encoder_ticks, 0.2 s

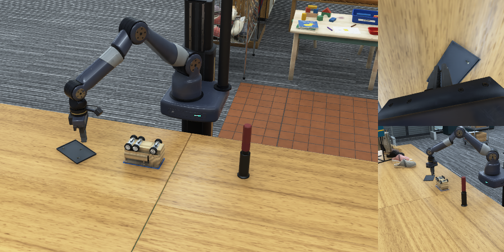R joints 32 57 58 1 66 -142, 552 -299 52, -2 3 -100, 94 34 -1, 6. Torso joints 430. Base. Camera 2003 548 1120, -82 -23 -53, -27 96 1
2410,2701,2706,2064,2802,431,6,430,0,0,2048

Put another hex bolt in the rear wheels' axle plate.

2411,2717,2646,2182,2978,452,0,430,0,0,2048
